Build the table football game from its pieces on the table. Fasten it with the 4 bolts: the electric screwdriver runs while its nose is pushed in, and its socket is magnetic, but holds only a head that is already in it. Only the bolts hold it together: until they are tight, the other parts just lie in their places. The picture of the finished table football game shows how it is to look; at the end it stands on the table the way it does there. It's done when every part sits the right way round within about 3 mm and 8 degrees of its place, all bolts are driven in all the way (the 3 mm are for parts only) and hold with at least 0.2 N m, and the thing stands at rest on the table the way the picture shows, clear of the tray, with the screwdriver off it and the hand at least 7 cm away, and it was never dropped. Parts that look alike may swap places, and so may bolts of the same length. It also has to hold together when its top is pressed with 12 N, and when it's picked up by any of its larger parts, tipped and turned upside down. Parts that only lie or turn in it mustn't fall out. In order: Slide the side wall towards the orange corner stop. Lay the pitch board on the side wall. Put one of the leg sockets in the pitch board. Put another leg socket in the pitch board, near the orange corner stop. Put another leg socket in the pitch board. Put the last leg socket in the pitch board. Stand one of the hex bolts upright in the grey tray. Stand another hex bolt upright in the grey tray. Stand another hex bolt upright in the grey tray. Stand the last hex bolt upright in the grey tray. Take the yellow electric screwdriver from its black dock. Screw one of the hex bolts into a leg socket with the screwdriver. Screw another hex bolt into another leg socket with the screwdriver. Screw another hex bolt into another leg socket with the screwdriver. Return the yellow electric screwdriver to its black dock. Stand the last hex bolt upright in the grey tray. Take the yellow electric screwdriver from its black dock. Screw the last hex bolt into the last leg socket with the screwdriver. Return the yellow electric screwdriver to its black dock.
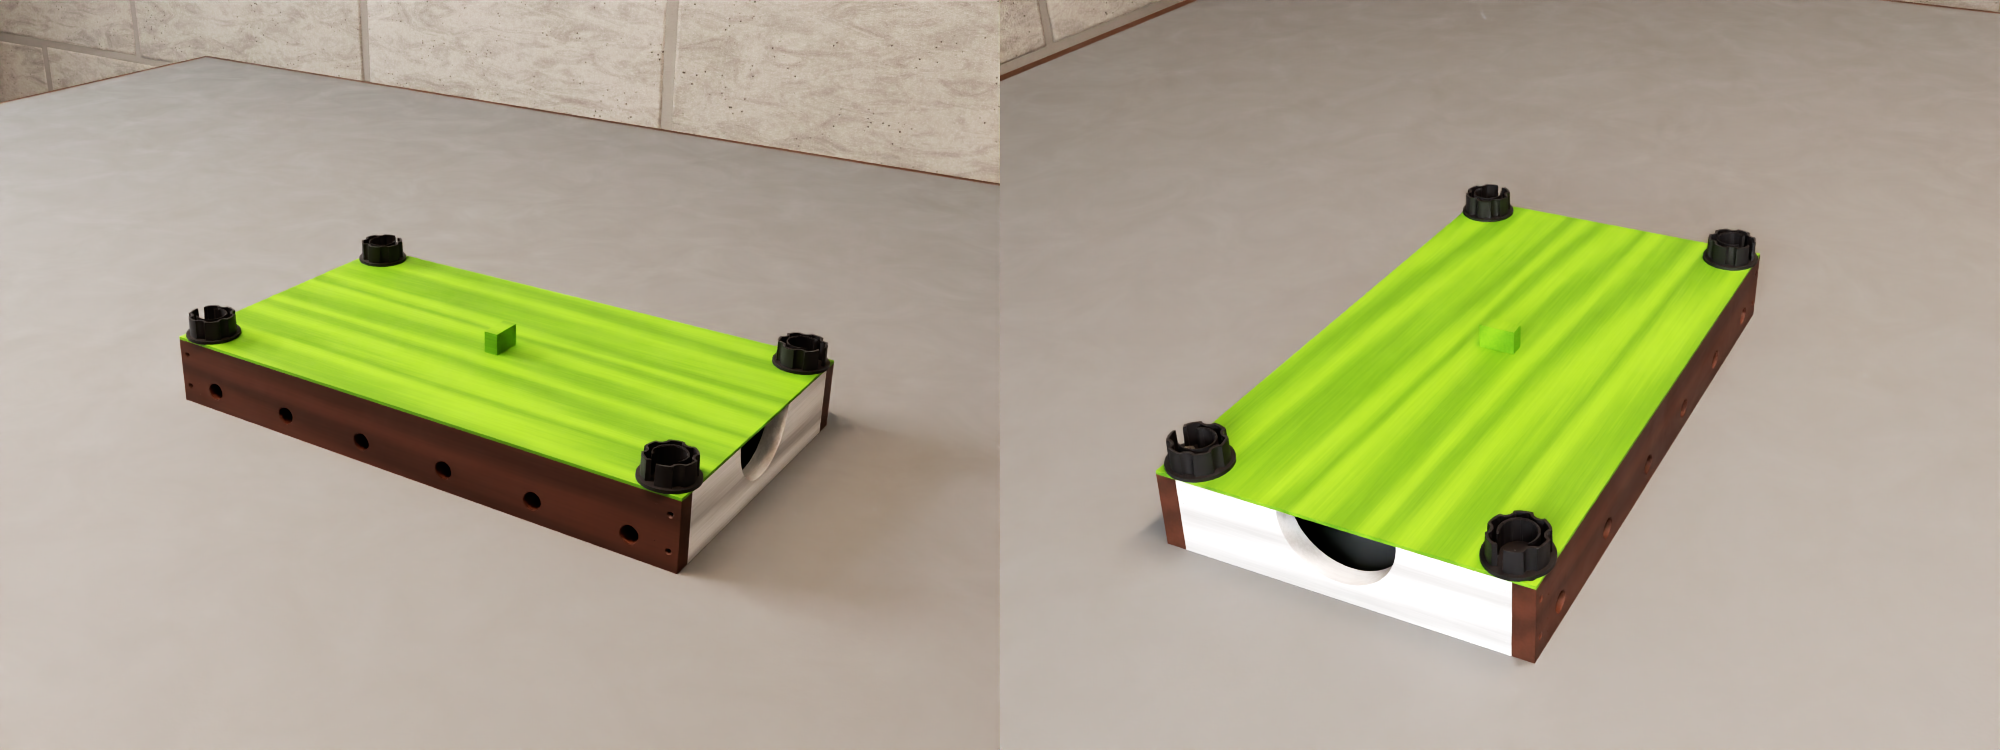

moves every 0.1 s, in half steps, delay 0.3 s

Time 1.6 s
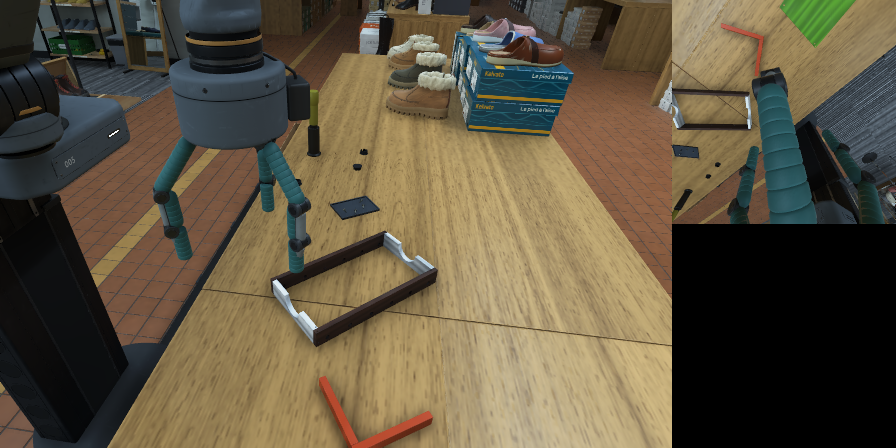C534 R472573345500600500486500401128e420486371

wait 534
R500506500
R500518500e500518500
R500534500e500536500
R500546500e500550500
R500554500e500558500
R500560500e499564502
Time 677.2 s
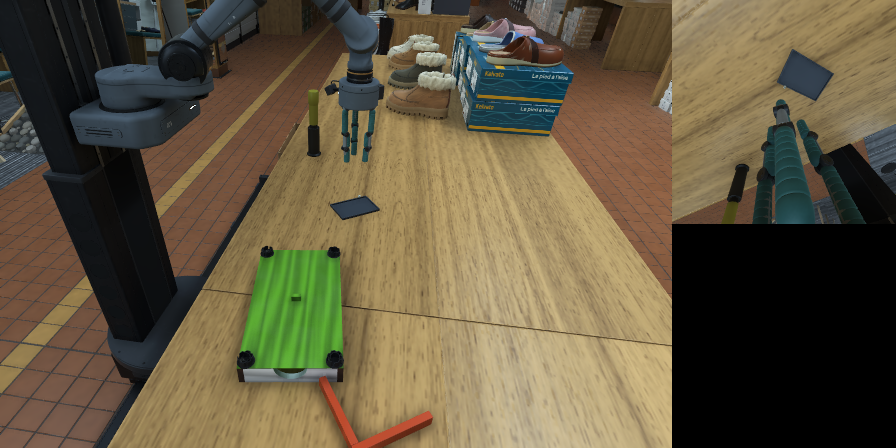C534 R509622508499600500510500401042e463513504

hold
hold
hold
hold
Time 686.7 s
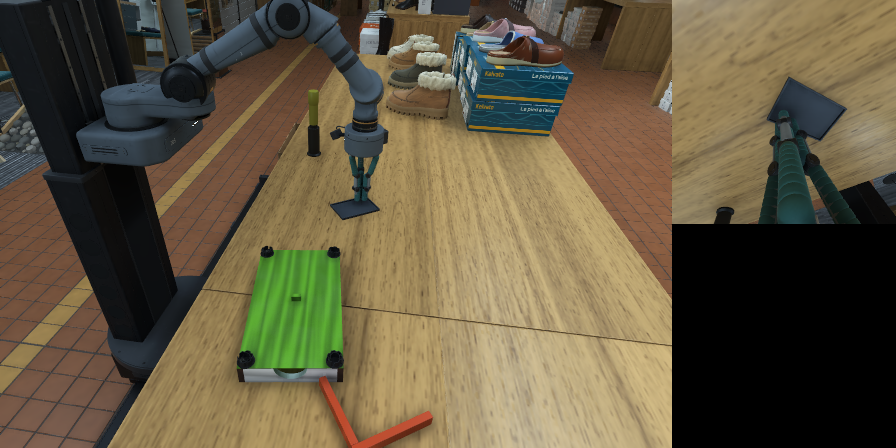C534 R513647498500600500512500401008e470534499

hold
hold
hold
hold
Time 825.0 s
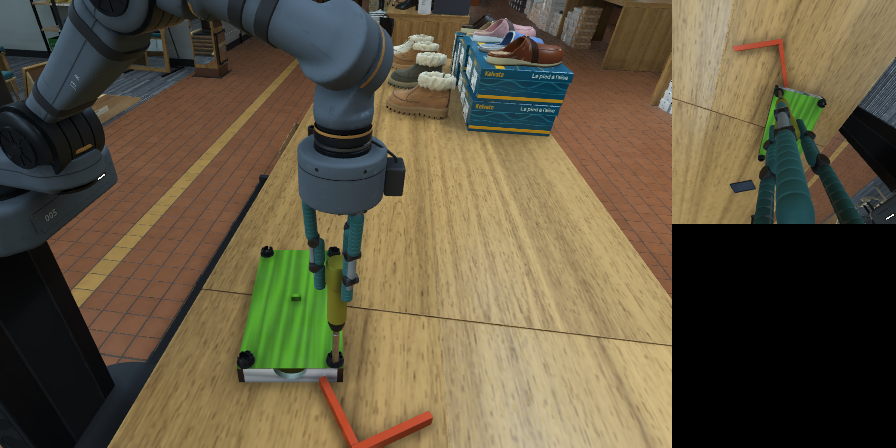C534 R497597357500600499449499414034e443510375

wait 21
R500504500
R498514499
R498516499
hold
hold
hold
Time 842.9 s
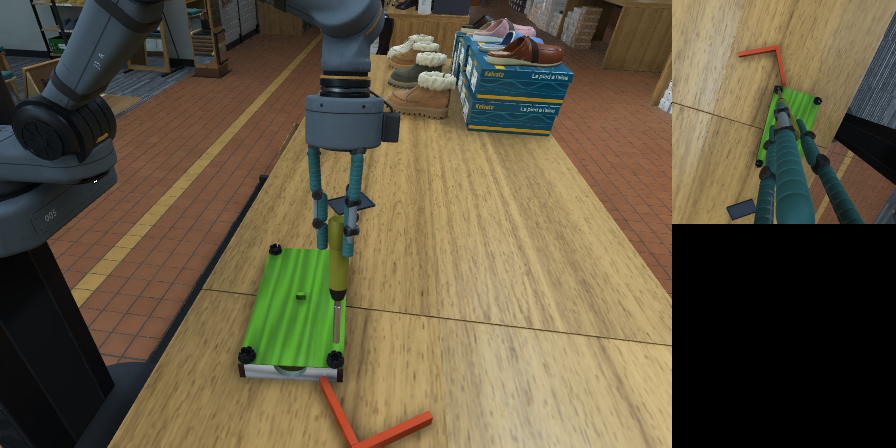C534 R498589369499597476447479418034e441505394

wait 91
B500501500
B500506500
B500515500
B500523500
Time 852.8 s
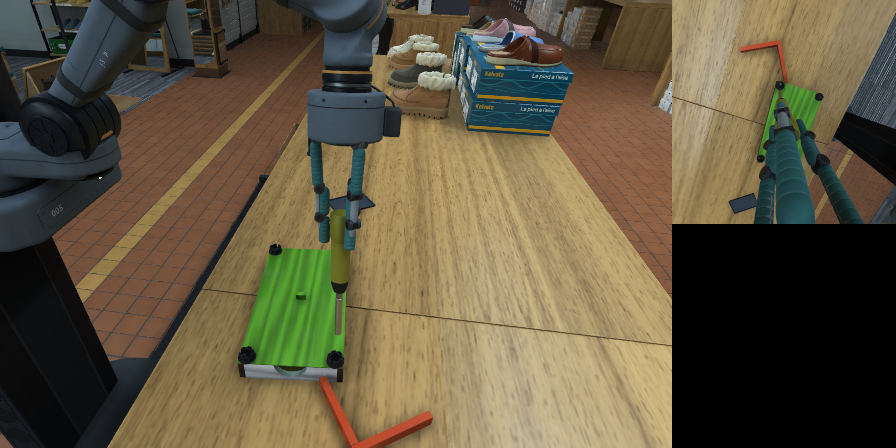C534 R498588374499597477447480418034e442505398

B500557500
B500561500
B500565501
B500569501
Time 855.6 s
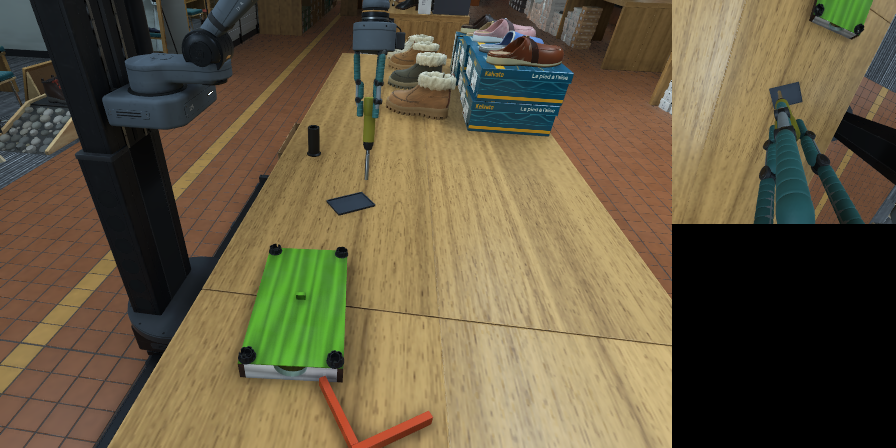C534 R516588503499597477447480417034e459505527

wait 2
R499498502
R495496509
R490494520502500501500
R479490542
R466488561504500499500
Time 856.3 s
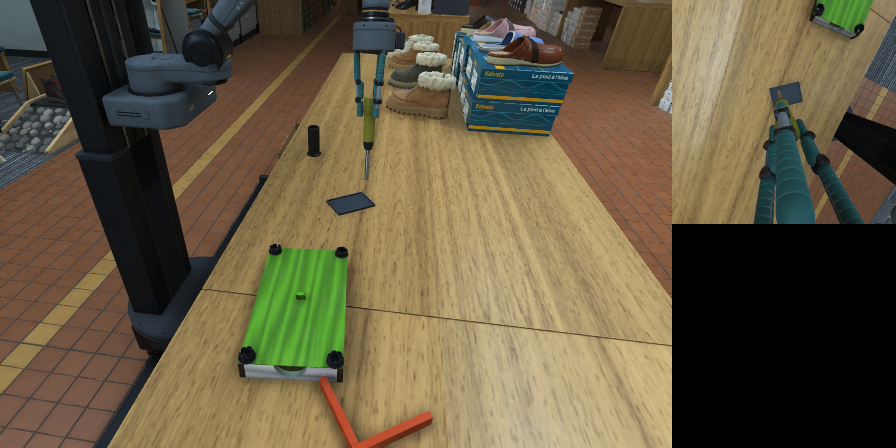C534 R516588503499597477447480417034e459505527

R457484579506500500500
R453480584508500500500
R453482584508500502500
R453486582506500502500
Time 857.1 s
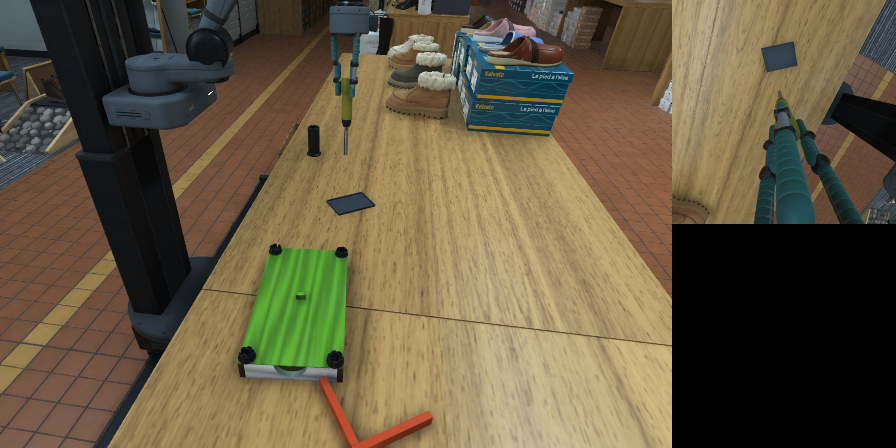C534 R501583531500599484447487416034e445495539

R452486579508500502500
R454484580506500500500
R453484582506500500500
R455484584508500500500
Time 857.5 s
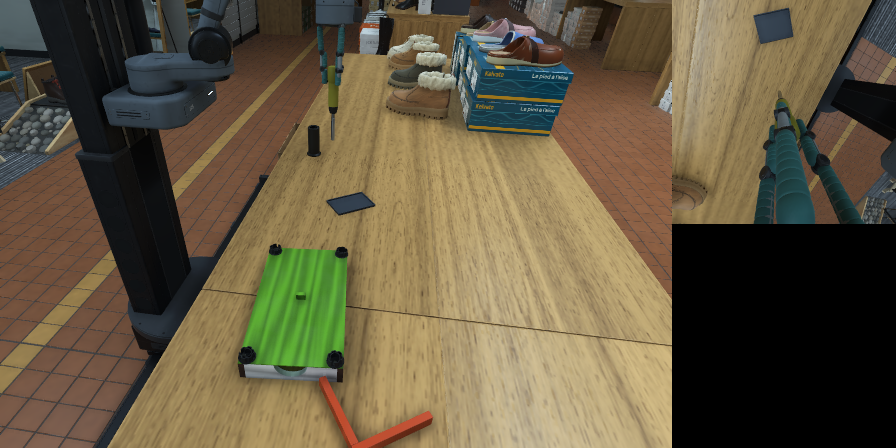C534 R491580548500599490447491416034e437492545

R458484579508500502500
R463486572506500502500
R473488552504500499500
R484492533
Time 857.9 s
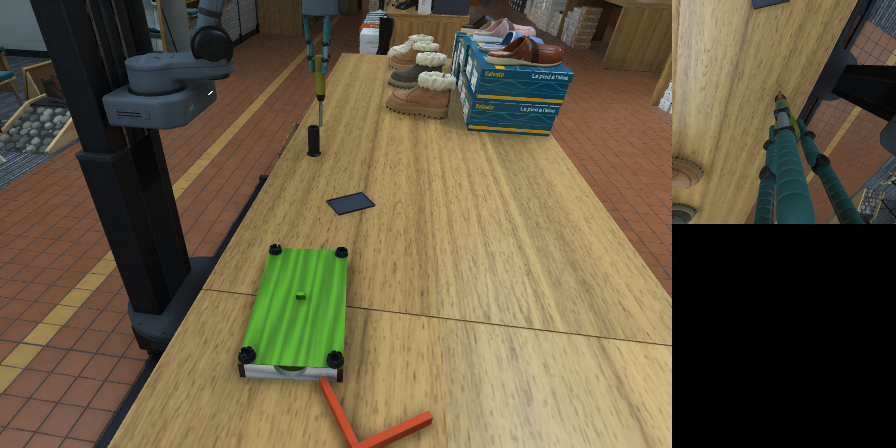C534 R482577566500600495447496415034e428490550

R494496513502500501500
R499498504
hold
hold
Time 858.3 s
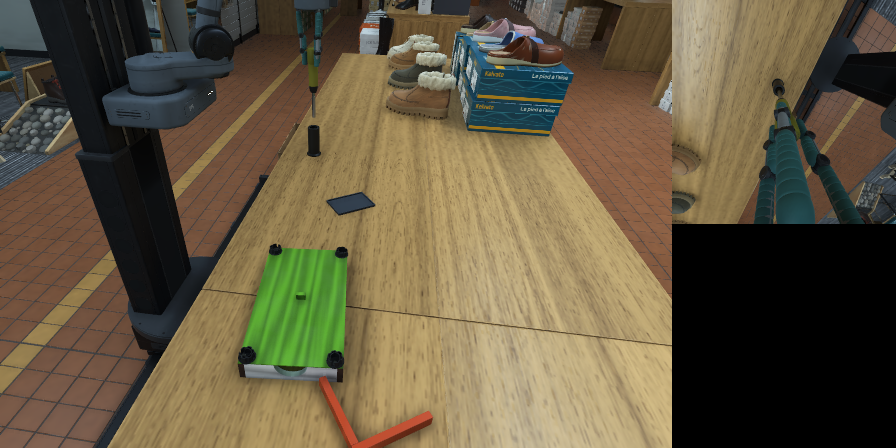C534 R477575576500600497447498415034e424489554

hold
hold
hold
hold
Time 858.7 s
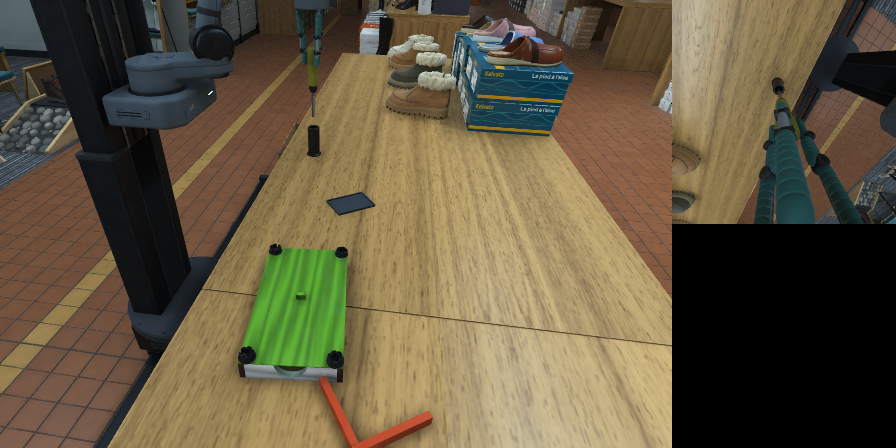C534 R477575576500600498447498415034e424489554

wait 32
R500504500
R499514502
R499530502
R499546502
R500556500
R500560500
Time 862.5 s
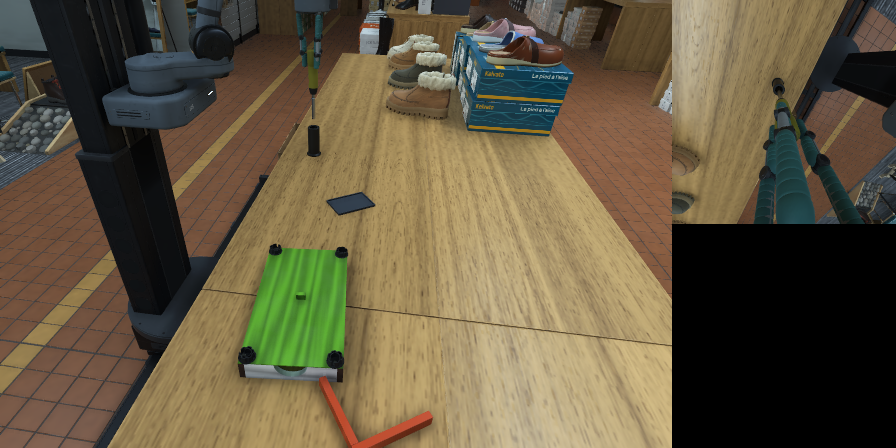C534 R477578577500600498447498415034e425489554

R500560500
R498560499
R496554499
R498540499
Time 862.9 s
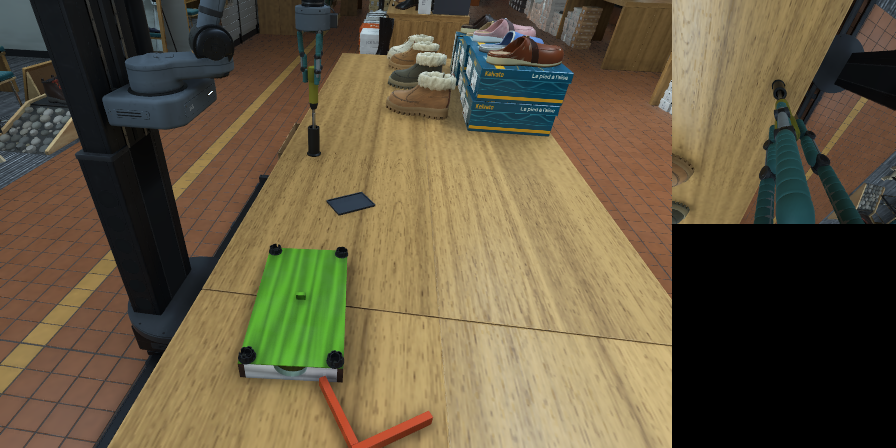C534 R477590577500600497447498415034e428490556

R498522499
hold
hold
hold
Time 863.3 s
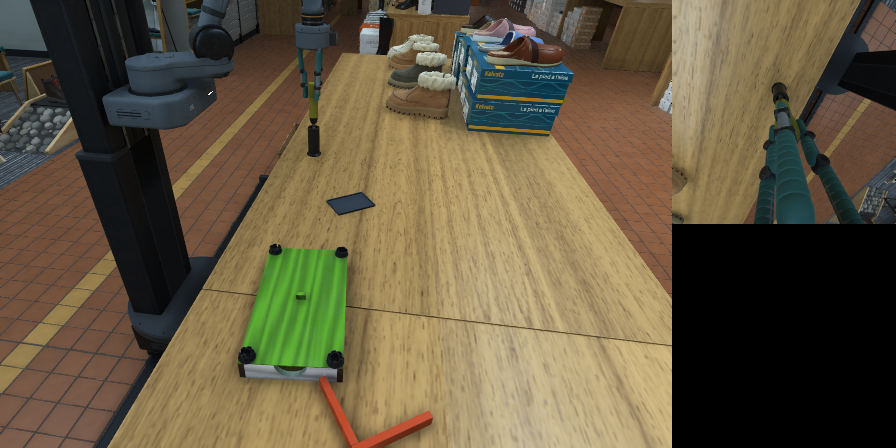C534 R477601577500600497447498415034e433492559

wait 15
R503498499
R503500499
R500502500
R499504502
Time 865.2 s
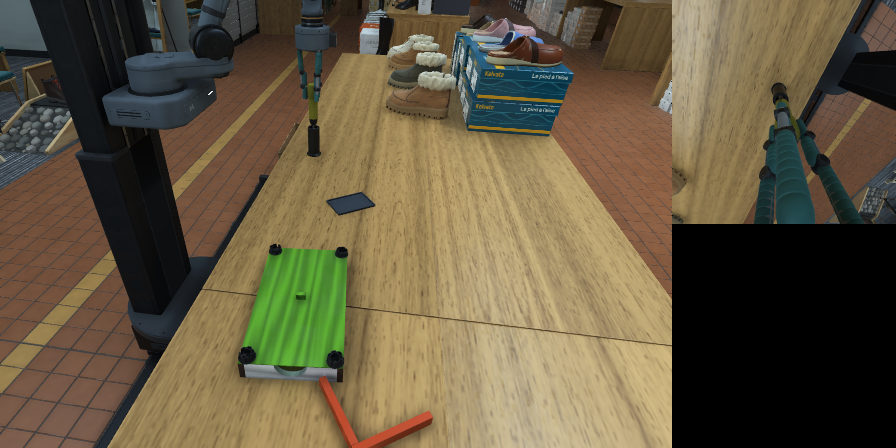C534 R476602577500600497447498415034e433492559

R497504501
R498504499
R500504500
R500504500
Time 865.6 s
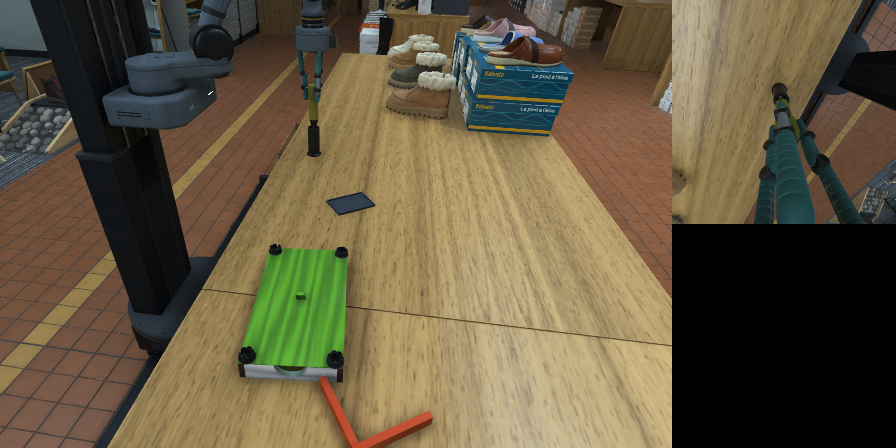C534 R477602577500600497447498415034e434492559

R500506500
R498506499
R498506499
R499506497
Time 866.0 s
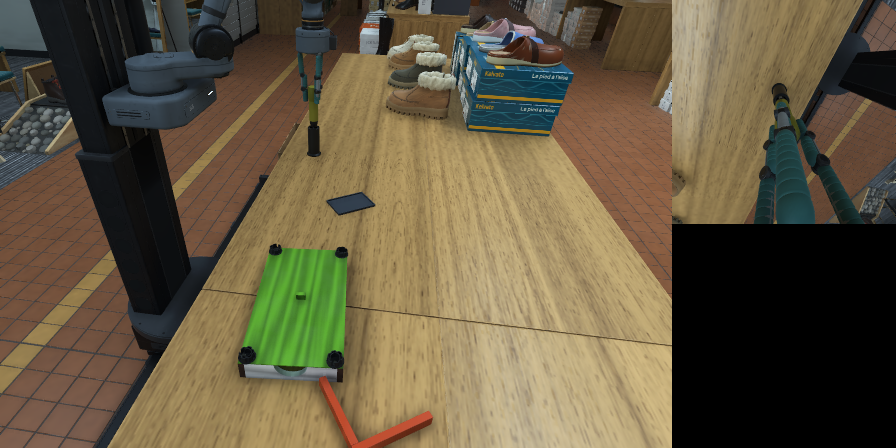C534 R477604577500600497447498415034e435493560

R499506497
R498504499
R500502500
R500498500
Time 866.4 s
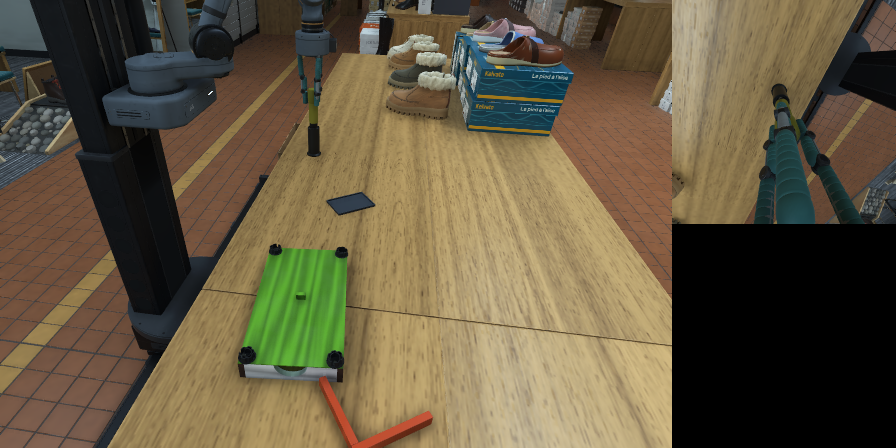C534 R476605577500600497447498415034e436493560

R500496500
hold
hold
hold
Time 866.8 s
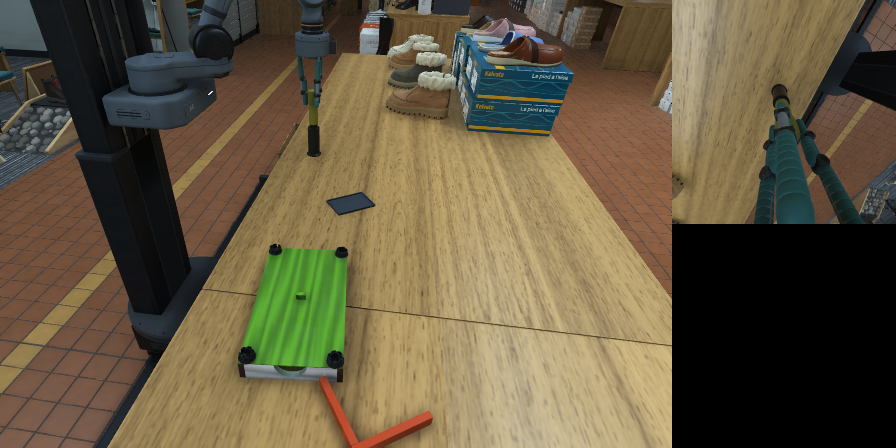C534 R476606576500600498447498415034e436493560

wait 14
R500500500500500500516
hold
hold
hold
hold
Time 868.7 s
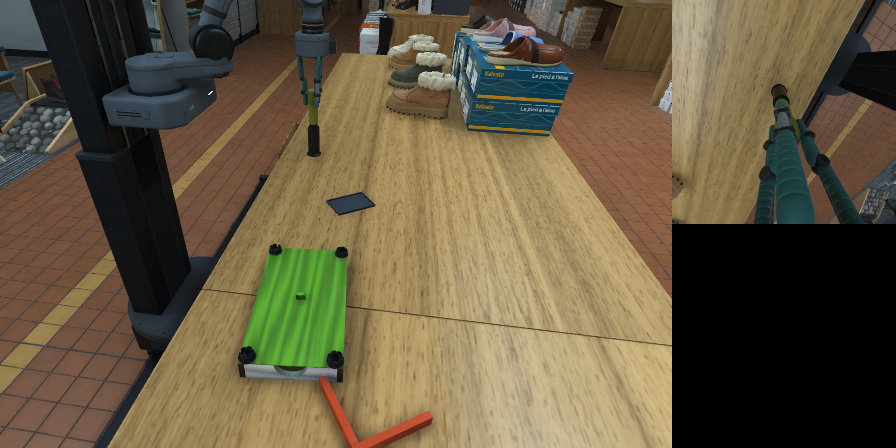C534 R476606576500600497447498415034e436493560

hold
R500494500
R501486498
R500468500
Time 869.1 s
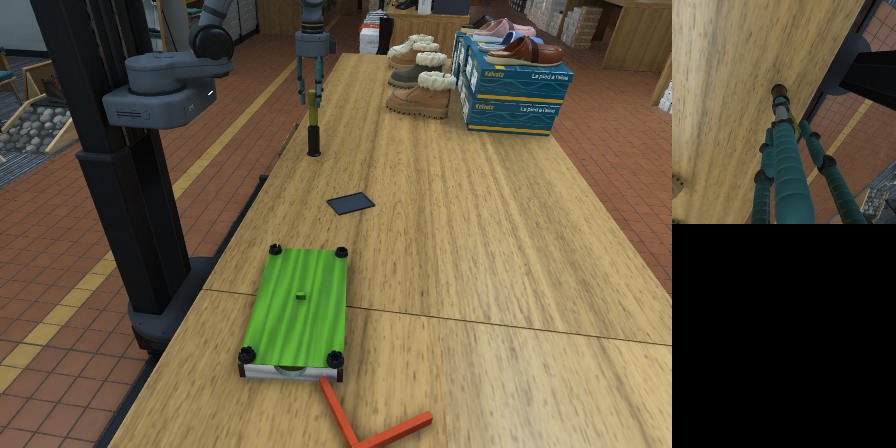C534 R476606576500600497447498415050e436493560

R499448502
R499436504
R497432501
R500440500
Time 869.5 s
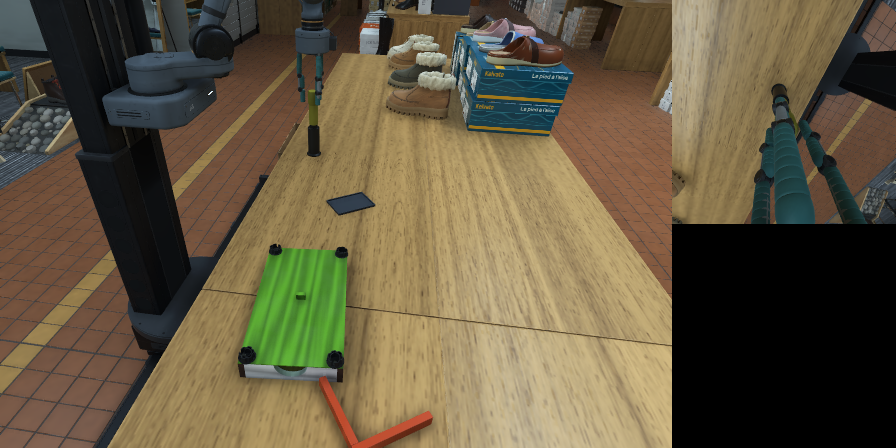C534 R477603576500600498447498415050e434492559

R501460498
R500480500
hold
hold
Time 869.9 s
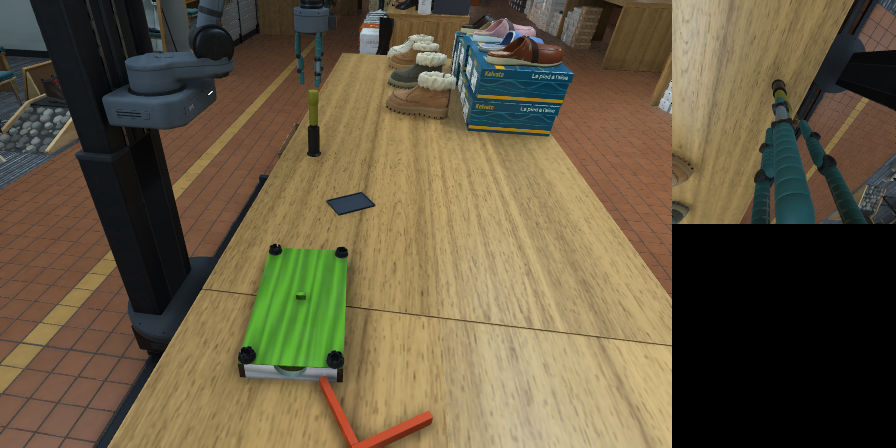C534 R476589577501600498447498415050e427490556

hold
hold
hold
hold
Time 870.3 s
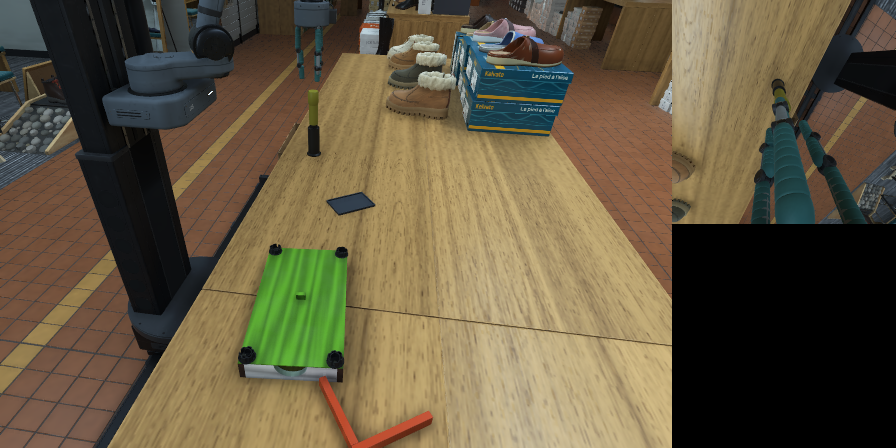C534 R476586577500600498447498415050e427490556

hold
hold
hold
hold
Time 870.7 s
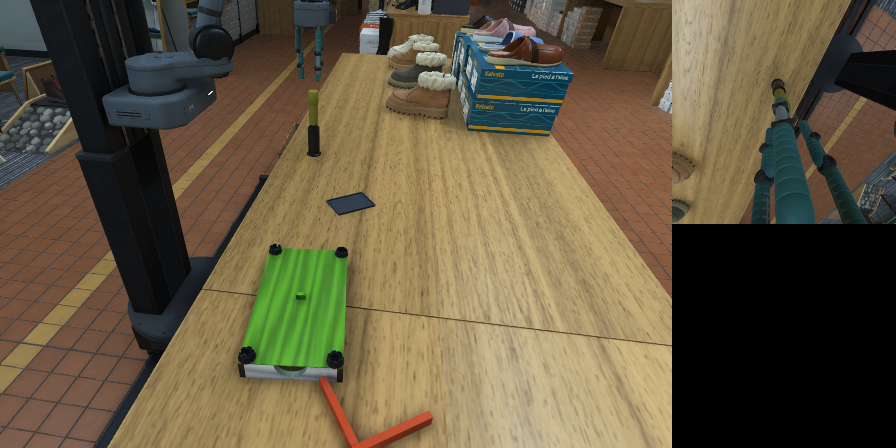C534 R476586577500600498447498415050e427490556

hold
hold
hold
hold
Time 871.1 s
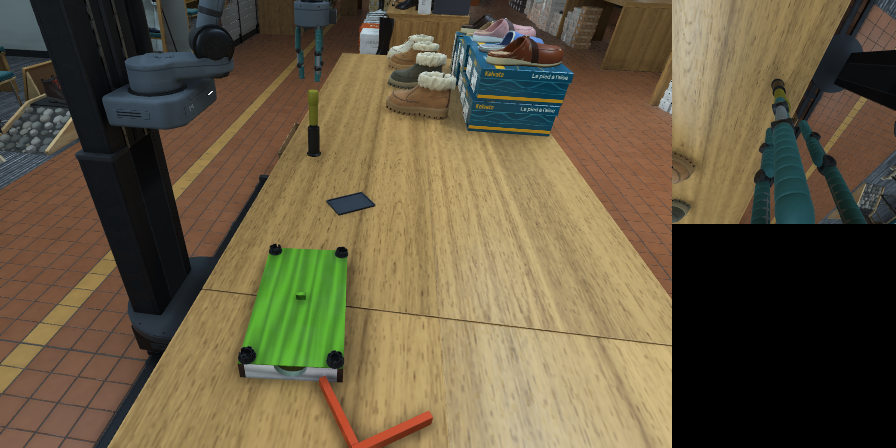C534 R476586577500600498447498415050e427490556

done
